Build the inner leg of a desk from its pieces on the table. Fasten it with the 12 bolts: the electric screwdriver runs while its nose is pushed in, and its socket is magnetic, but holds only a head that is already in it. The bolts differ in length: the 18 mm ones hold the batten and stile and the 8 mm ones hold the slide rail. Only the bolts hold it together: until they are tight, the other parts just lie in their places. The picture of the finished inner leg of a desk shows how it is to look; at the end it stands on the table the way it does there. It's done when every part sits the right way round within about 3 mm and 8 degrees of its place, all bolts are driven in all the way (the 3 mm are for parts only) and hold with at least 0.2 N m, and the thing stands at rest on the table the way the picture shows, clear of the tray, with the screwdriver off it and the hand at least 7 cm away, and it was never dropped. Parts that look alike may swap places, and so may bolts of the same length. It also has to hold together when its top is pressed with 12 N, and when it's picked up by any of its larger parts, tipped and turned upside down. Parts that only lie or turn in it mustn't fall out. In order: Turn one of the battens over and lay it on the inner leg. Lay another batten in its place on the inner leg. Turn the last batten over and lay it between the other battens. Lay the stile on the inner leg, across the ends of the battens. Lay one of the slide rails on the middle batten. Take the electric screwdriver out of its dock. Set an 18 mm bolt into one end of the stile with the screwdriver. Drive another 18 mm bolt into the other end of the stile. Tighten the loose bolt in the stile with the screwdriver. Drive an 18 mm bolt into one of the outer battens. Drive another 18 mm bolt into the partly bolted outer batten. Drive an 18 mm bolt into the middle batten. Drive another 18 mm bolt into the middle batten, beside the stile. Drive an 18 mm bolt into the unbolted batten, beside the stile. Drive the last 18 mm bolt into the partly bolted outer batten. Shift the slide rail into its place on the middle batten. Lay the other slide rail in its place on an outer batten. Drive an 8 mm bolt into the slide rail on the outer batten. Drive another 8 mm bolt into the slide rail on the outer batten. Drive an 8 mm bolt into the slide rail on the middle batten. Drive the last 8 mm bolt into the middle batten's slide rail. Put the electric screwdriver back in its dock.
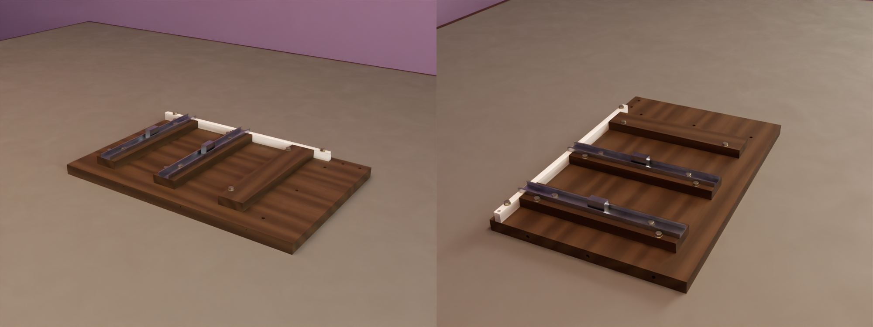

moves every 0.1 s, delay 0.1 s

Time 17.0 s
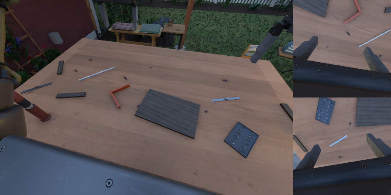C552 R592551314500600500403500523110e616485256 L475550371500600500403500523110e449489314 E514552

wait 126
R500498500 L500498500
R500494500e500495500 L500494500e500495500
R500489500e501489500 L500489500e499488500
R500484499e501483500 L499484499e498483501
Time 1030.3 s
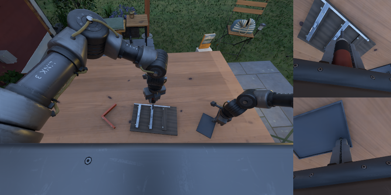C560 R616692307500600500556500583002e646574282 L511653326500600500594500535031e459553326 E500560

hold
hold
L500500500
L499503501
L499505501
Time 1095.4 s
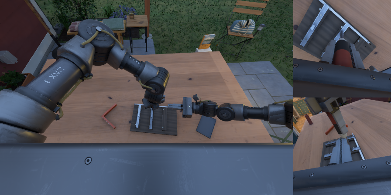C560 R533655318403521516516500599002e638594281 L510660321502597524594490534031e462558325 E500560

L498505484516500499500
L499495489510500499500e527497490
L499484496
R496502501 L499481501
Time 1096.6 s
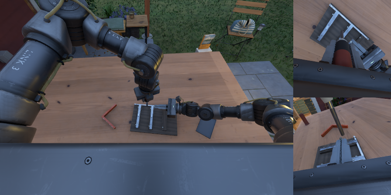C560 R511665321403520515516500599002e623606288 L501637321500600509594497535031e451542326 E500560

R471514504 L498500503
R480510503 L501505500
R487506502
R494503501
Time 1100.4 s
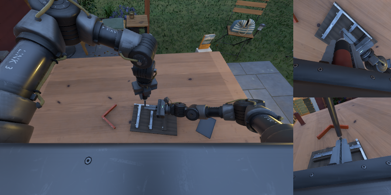C560 R498671323403521516516500599002e609614292 L499638324499600501594500535031e444542327 E500560

L500505499
L500504499
L500505499
L500506500
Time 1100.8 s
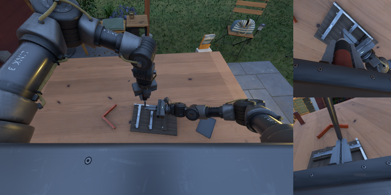C560 R498672323404521516516500599002e609614292 L499640323500600501594500535031e445544328 E500560

R500497500500500501500
hold
hold
hold
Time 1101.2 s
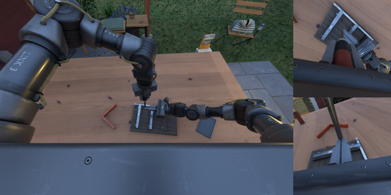C560 R498672323404522516516500599002e609614292 L499641324499600501594500535031e445545328 E500560

hold
L501501499
L500498499
L500496499
hold
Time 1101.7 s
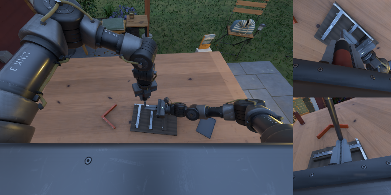C560 R498672323404521516516500599001e609614292 L499640324499600501594500535031e445544327 E500560

hold
L501499499
hold
hold
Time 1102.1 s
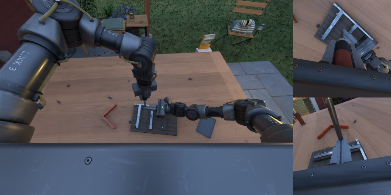C560 R498671323403521516516500599001e610614292 L499640324499600502594500535031e445544328 E500560

hold
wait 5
R499500500
hold
hold
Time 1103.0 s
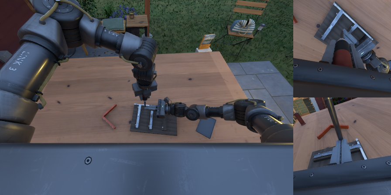C560 R498671323403521516516500599001e610614292 L499640323499600502594500535031e445544328 E500560

hold
hold
L500499499499500499500
hold
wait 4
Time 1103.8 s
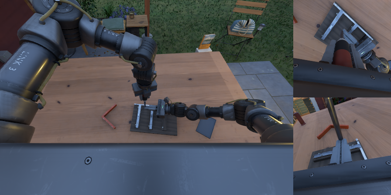C560 R498671323403521516516500599001e610614292 L499640323499600501594500535031e445544328 E500560

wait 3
R500500500500500500514
R500500500500500500512
hold
hold
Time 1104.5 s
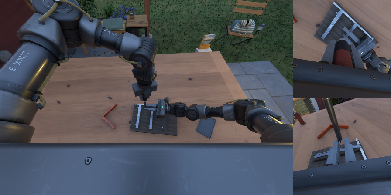C560 R498671323403521516516500599015e609614292 L499640323500600501594500535031e445544328 E500560

R501500499
R504499499
R508498498 L500498500
R513497497 L500497500
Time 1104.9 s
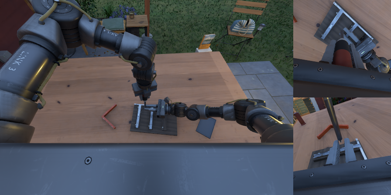C560 R499671323403521516516500599013e610614292 L499640323500600501594500535031e445544328 E500560

R515497497 L500496500
R512497498
R508496499 L501500498
R508494499 L502503494
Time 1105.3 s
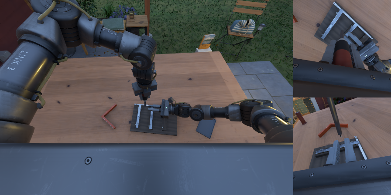C560 R504670322403521516516500599013e614612290 L499639323500600501594500535031e444544328 E500560

R512489498 L505506486
R519483496 L510509475
R525478495 L515512465
R530473494500500500500 L517515459e529513496
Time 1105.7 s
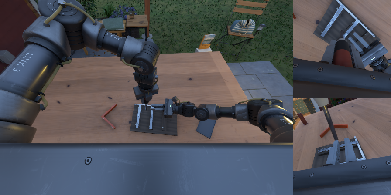C560 R510665321404521516516500599013e621608289 L501642317500600501594500535031e448546327 E500560

R530471495e529472492 L516517460
R528473496 L513520468
R522480496 L507521479
R515484499 L503516492
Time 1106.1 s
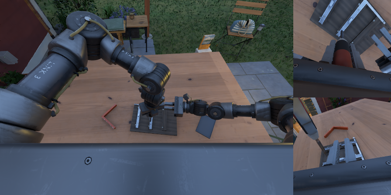C560 R522655319404521516517500599013e633597286 L508650302500600501594500535031e459555326 E500560

R508493498 L500511498
hold
hold
hold
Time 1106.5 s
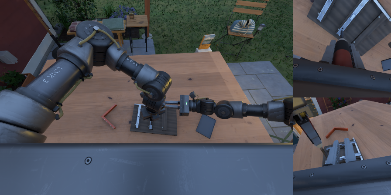C560 R527650319404521516516500599013e637593283 L509655299500600501594500535031e461559325 E500560

hold
hold
hold
hold
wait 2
